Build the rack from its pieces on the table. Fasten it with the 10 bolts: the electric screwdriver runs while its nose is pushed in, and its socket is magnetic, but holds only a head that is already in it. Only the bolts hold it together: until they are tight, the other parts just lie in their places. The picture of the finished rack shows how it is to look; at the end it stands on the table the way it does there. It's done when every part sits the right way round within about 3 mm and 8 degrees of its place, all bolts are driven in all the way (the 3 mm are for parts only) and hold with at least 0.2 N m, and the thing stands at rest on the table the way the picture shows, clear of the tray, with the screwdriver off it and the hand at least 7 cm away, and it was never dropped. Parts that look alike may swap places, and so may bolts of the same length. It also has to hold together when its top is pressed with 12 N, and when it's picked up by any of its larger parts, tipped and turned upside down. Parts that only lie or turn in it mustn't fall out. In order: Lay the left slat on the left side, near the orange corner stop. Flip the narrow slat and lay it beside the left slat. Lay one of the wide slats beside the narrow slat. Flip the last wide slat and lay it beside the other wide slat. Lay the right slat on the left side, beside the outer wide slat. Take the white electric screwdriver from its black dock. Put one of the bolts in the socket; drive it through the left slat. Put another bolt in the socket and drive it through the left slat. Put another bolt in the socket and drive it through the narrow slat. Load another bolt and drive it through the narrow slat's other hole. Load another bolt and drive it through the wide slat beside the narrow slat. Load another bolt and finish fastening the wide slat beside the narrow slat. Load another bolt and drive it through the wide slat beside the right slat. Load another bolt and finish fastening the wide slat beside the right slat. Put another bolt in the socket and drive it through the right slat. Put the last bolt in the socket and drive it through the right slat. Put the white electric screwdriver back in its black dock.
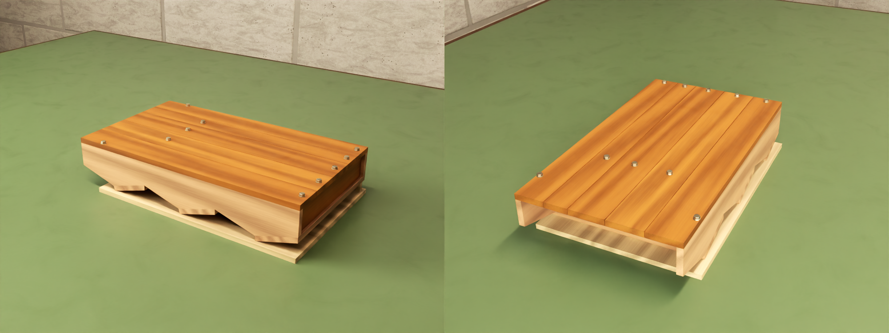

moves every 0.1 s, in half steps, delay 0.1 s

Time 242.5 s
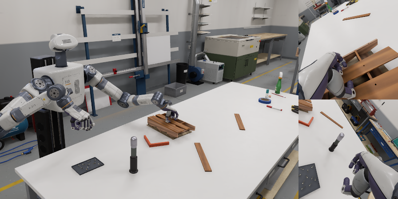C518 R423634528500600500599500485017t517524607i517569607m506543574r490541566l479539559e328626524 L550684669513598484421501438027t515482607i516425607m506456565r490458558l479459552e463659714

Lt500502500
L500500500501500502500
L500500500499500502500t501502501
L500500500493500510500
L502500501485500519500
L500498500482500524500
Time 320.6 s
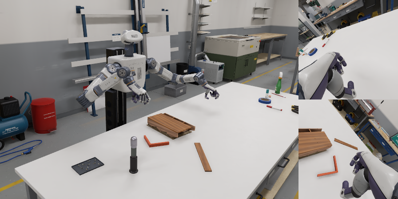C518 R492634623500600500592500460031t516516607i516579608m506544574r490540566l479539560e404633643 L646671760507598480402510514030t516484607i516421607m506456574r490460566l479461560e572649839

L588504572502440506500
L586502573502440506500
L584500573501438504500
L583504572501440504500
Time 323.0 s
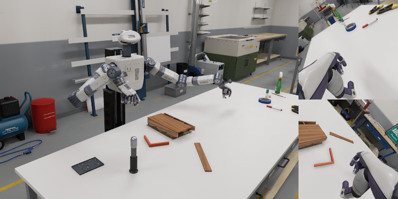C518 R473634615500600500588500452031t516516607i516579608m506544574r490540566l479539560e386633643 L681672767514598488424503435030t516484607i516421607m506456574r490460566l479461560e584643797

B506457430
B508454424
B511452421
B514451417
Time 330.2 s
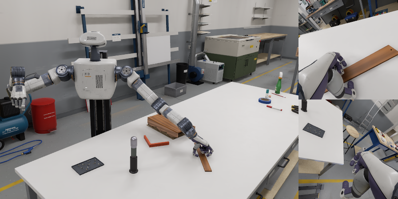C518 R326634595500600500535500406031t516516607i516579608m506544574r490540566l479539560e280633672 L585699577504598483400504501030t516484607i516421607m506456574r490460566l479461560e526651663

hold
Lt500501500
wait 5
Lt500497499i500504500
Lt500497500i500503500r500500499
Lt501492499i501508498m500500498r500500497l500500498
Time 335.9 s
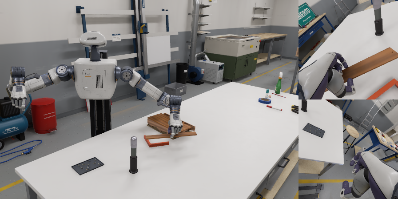C518 R327634595500600500535500406031t516516607i516579608m506544574r490540566l479539560e280633672 L536673596484599496494503600019t517477607i518430608m506455563r490457556l478458551e538652700

L422492527501570502500
L420492527501570502500i502516492
L418490526501570502500
L418490526501568502500
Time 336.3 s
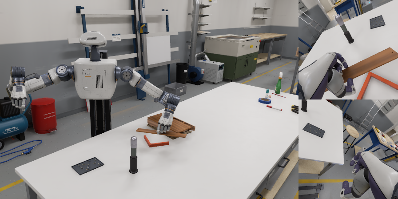C518 R327634595500600500535500406031t516516607i516579608m506544574r490540566l479539560e280633672 L521672601484599504539503592019t517477607i519430608m506455563r490457556l478458551e539650699

L420488525501568502500i501516492
L422488527501568502500
L426488526501566502500
L434492523501560502500
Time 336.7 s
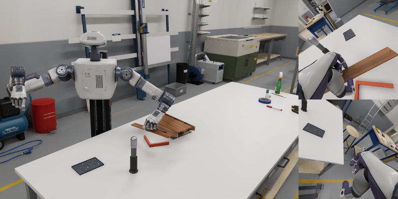C518 R327634595500600500535500406031t516516607i516579608m506544574r490540566l479539560e280633672 L505669607487599511576503565019t518477607i517430607m506455563r490457556l478458551e539649693

L447496520501548502500
L463498515501532502500
L478498509500520500500
hold
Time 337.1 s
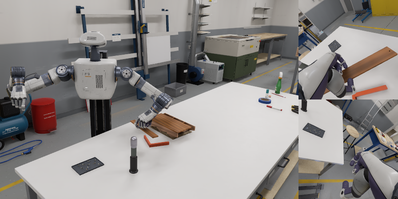C518 R327634595500600500535500406031t516516607i516579608m506544574r490540566l479539560e280633672 L496669611490599514592503540019t518477607i517430607m506455563r490457556l478458551e538649686

hold
L500500500
hold
hold
Li503516492
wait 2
B497503502
B490509509
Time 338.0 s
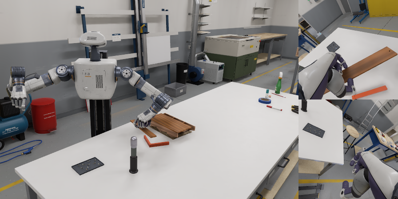C518 R327634595500600500535500406031t516516607i516579608m506544574r490540566l479539560e280633673 L495668611491599515593503538019t518477607i517430607m506455563r490457556l478458551e538650685

B481519518
Lt500483494 B472529526
B464537533
L505500503501500502500 B458543538
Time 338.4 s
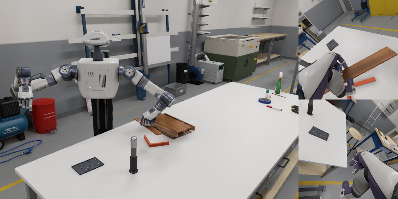C518 R338634598500600500539500408031t516516607i516579608m506544574r490540566l479539560e289633673 L506668621491599514591503542019t518477607i517430607m506455563r490457556l478458551e546650697

B457548541
Lt501483493 B458551542
L502500499 B461550541
B466546538
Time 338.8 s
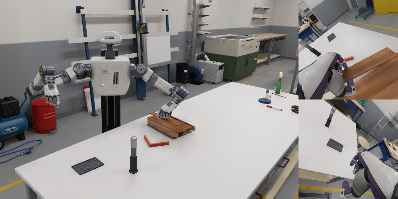C518 R372634609500600500549500413031t516516607i516579608m506544574r490540566l479539560e314633678 L536668652488598513585503552019t517477607i517430607m506455563r490457556l478458551e566650731

B472541532
B479532525
B486522517
Lt500483493 B493511509
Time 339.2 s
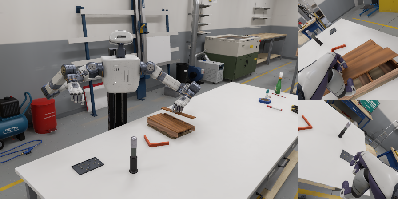C518 R401633619500600500557500418031t516516607i516579608m506544574r490540566l479539560e336633682 L560668677487598512580504560019t517477607i517430607m506455563r490457556l478458551e582650759

hold
hold
hold
hold
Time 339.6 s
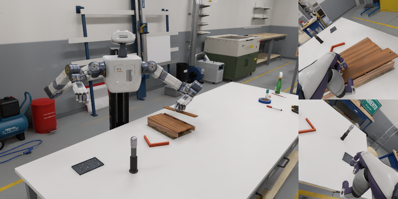C518 R405634620500600500559500419031t516516607i516579608m506544574r490540566l479539560e340633683 L563668681487598512579503561019t517477607i517430607m506455563r490457556l478458551e584650763

hold
hold
hold
hold
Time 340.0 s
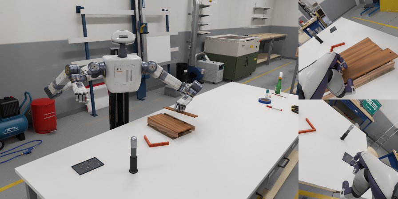C518 R405634620500600500559500419031t516516607i516579608m506544574r490540566l479539560e340633683 L563668681487598512579503561019t516477607i517430607m506455563r490457556l478458551e584650763

hold
hold
hold
hold
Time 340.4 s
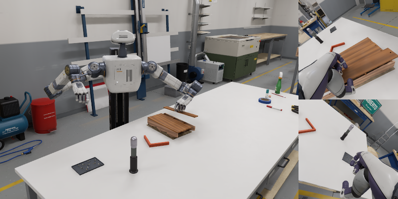C518 R405634620500600500559500419031t516516607i516579608m506544574r490540566l479539560e340633683 L563668681487598512579503561019t516477607i517430607m506455563r490457556l478458551e584650763

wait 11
L500502500
L500508500499500504500
L501516502498500509500
L501528504498502515500
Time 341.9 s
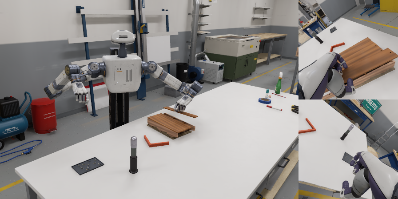C518 R405634620500600500559500419031t516516607i516579608m506544574r490540566l479539560e340633683 L563669681485598512579505561019t516477607i517430607m506455563r490457556l478458551e584650763

L500538506497502518500
L498544509497502520500
L498544509497502518500
L501538504
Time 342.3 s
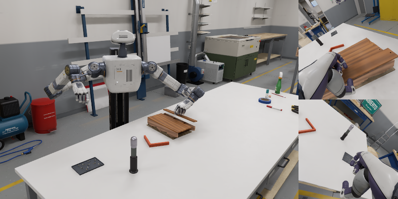C518 R405634620500600500559500419031t516516607i516579608m506544574r490540566l479539560e340633683 L562677682474596510578515560019t516477607i517430607m506455563r490457556l478458551e581654766

L501530502499500504500
L500520500
L498512501
L500506500
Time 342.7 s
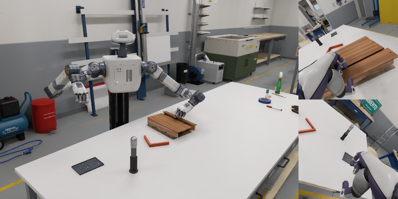C518 R405634620500600500559500419031t516516607i516579608m506544574r490540566l479539560e340633683 L562682683470595509578519560019t516477607i517430607m506455563r490457556l478458551e579657767

hold
L500502500
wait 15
Li503516491
hold
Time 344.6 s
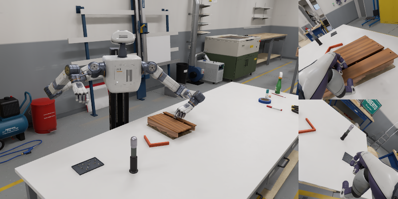C518 R405634620500600500559500419031t516516607i516579608m506544574r490540566l479539560e340633683 L562683683470595509578518560019t516477607i517430607m506455563r490457556l478458551e579657767

hold
Li503516492
L499500498t500486495i502512495
Lt500495499i501504499
Lt500501500i500499500
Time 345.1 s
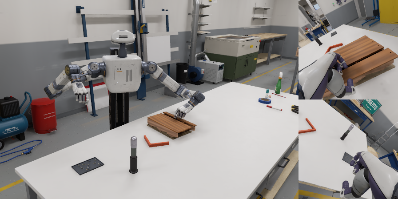C518 R405634620500600500559500419031t516516607i516579608m506544574r490540566l479539560e340633683 L562683682470595509578518560020t516477608i517430607m506455563r490457556l478458551e579657767

Lt500504500i500497500
Lt500505501i499496500
Lt499504500m500500501r500500501l500500501
Lt500501499m500501505r500500503l501502503
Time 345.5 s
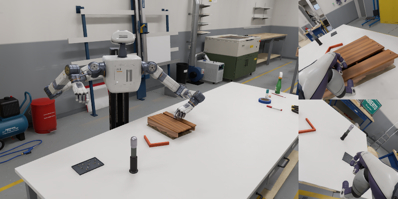C518 R405634620500600500559500419031t516516607i516579608m506544574r490540566l479539560e340633683 L562683682470595509578518560024t516480608i517427607m506455563r490457556l478458551e579657767

Li500499500m500500506r500501503l501503504
Lm500500506r500502506l501503504
Lm500500506r500501504l500501505
L502500499499500502500m500501505r500500504
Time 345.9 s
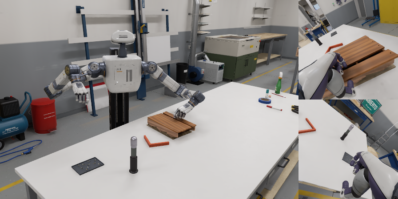C518 R405634620500600500559500419031t516516607i516579608m506544574r490540566l479539560e340633683 L562683682470595509578518560026t516481607i516426607m506455569r490459560l479461555e579657767

L502498499497500505500r500500502
L500498500496500507500r500500502
L495498497492500509500r500500502l500500501
L492498494493500510500
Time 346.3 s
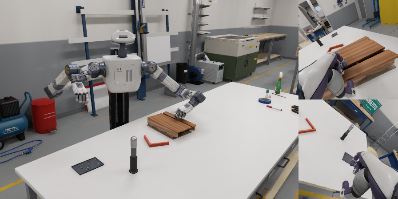C518 R405634620500600500559500419031t516516607i516579608m506544574r490540566l479539560e340633683 L562682682468594508577521560025t516481607i516426607m506456574r490459564l479461559e579658767

L491498492494500508500r500501501
L491498492
L491500492
L492500494
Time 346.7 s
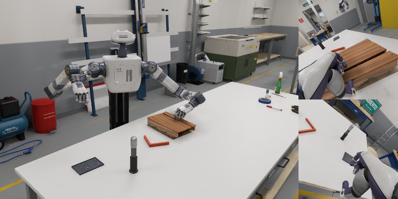C518 R405634620500600500559500419031t516516607i516579608m506544574r490540566l479539560e340633683 L561682681463593504576528558026t516481607i516426607m506456574r490460566l479461560e577659766

L493500496
L495500497
L500500500
L505496503
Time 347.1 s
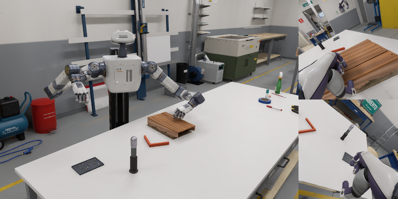C518 R405634620500600500559500419031t516516607i516579608m506544574r490540566l479539560e340633683 L559682680463593504576528558026t516481607i516426607m506456574r490460566l479461560e577660766

L506488505
L505478503
L500464500
L497450497
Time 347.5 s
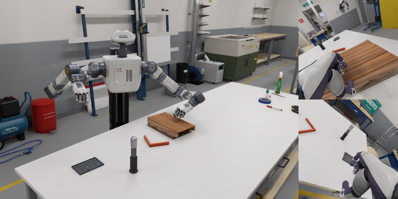C518 R405634620500600500559500419031t516516607i516579608m506544574r490540566l479539560e340633683 L560680680463593504576528559026t516481607i516426607m506456574r490460566l479461560e577659766

L494450495
L497458497
L498476499
hold
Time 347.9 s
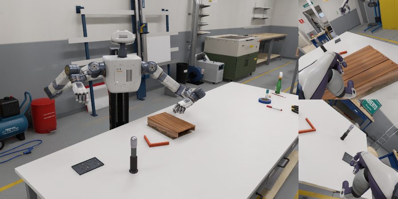C518 R405634620500600500559500419031t516516607i516579608m506544574r490540566l479539560e340633683 L559671680463593504576528558026t516481607i516426607m506456574r490460566l479461560e579656764

L500500500
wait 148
Li500499502m500500501
Lt501504507i499493510m500500510r500501504
Lt501513515i501482517m499492530r500499523l501502512
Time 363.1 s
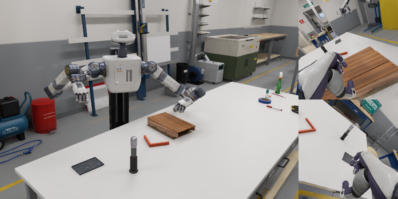C518 R405634620500600500559500419031t516516607i516579608m506544574r490540566l479539560e340633683 L559670680463593504576528558026t516481607i516425608m506456574r490460566l479461560e580656764

Lt500523515i502478514m498465546r498475549l500492536
Lt500524508i505480505m499446537r497448549l495461546
Lt499515502i503491501m499454518r498438527l492439529
Lt499506499i503495499m499474502r500463506l493447504
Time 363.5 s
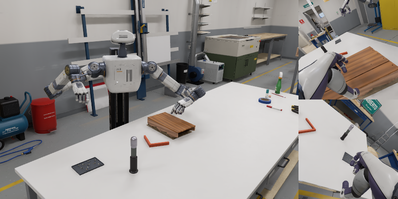C518 R405634620500600500559500419031t516516607i516579608m506544574r490540566l479539560e340633683 L559670680463593504576528558087t517507624i519397625m504414625r487424622l476438607e580656764

Lt498503499m500487499r501483498l499476495
Lr500492498l500491495
Lm500496500l500494497
hold
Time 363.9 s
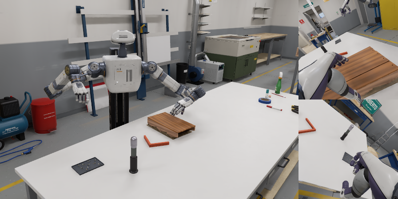C518 R405634620500600500559500419031t516516607i516579608m506544574r490540566l479539560e340633683 L559670680463593504576528558096t515512623i521397625m504395625r488396622l473400605e580656764

hold
hold
L494496495499500496500
L488492487493500492500
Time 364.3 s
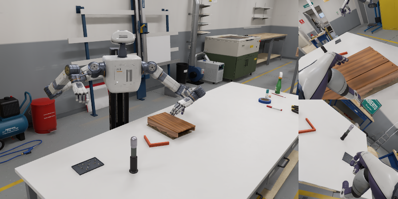C518 R405634620500600500559500419031t516516607i516579608m506544574r490540566l479539560e340633683 L559670680463593504576528558096t515512623i521397625m504394625r487393621l472396602e580656764

L475484472487498483500
L460476457479496477500
L446466443472494469500
L434462432466492462500
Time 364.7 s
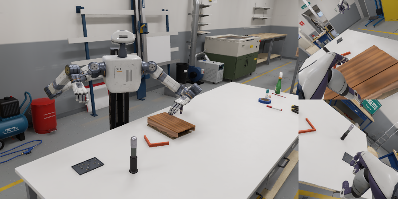C518 R405634620500600500559500419031t516516607i516579608m506544574r490540566l479539560e340633683 L554666673475597494578524557096t515512623i521397625m504394625r487393621l472396602e580656762

L429460427462492457500
L429462427462492457500
L429462429462492457500
L427462428462492457500
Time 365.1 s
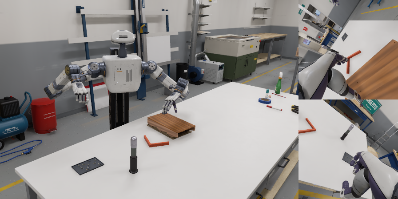C518 R405634620500600500559500419031t516516607i516579608m506544574r490540566l479539560e340633683 L542659658504596471581514557096t515512623i521397625m504394625r487393621l472396602e579657753

L427462428462492455500e464514413
L429464427462492455500
L431466426462492455500
L431464426464492454500
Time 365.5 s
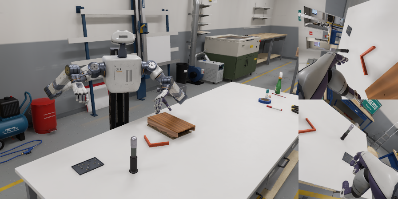C518 R405634620500600500559500419031t516516607i516579608m506544574r490540566l479539560e340633682 L529651643533580450580503559096t515512623i521396625m504394625r487393621l472396602e573659736

L430464425464494454500
L432466424464494454500
L431470422464494454500
L430468423466494454500
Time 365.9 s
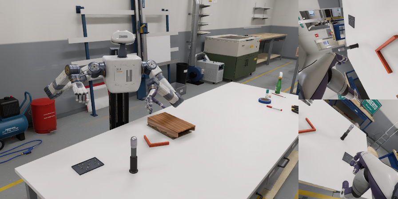C518 R405634620500600500559500419031t516516607i516579608m506544574r490540566l479539560e340633682 L517643628557552436577494563096t515512623i521396625m504394625r487393621l472396602e562659719

L433470428468494455500
L442474436472494460500
L458482448476496467500
L472490462483498478500
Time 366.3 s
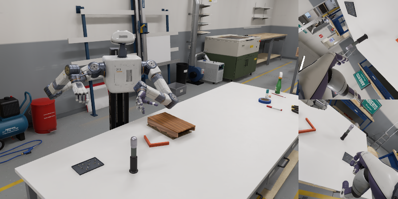C518 R405634620500600500559500419031t516516607i516579608m506544574r490540566l479539560e340633682 L505636614570520432571486569096t515512623i521396625m504394625r487393621l472396602e549657706

L488496479490500488500
L495498491496500495500
hold
hold
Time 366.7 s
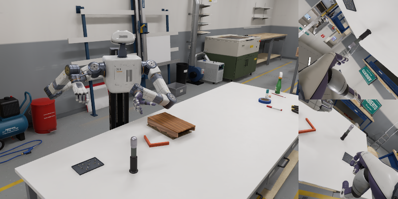C518 R405634620500600500559500419031t516516607i516579608m506544574r490540566l479539560e340633682 L503635610572510431569485570096t515512623i521396625m504394625r487393621l472396602e545656703

hold
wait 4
B501498501
B504493504
B508487507
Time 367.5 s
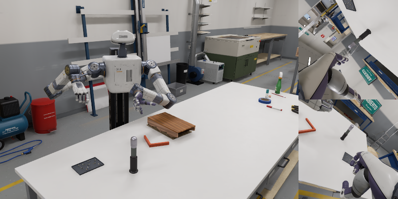C518 R405634620500600500559500419031t516516607i516579608m506544574r490540566l479539560e340633682 L503634610572510431569485570096t515512623i521396625m504394625r487393621l472396602e545655702

B511480510
B514475513
B518469517
B520463520
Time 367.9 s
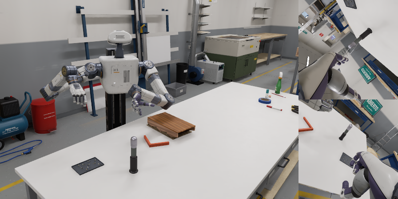C518 R403634610500600500562500421031t516516607i516579608m506544574r490540566l479539560e334633669 L500634603574510434567485573096t515512623i521396625m504394625r487393621l472396602e539655697

L499502498 B522457522
B524452524
B526448526
B527444528
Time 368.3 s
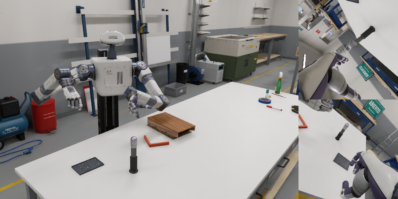C518 R398634594500600500566500425031t516516607i516579608m506544574r490540566l479539560e328633653 L496635593578510438562485577096t515512623i521396625m504394625r487393621l472396602e531655691

B527440530
B526436532
B526432533
B526429534
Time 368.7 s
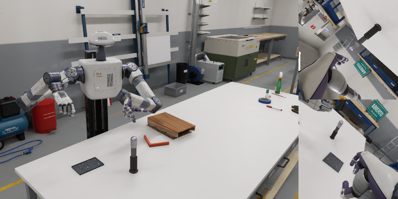C518 R392634572500600500573500431031t516516607i516579608m506544574r490540566l479539560e317633624 L490635580583510446555485582096t515512623i521396625m504394625r487393621l472396602e517656680

B524428534
B522428534
B521428534
B519428533
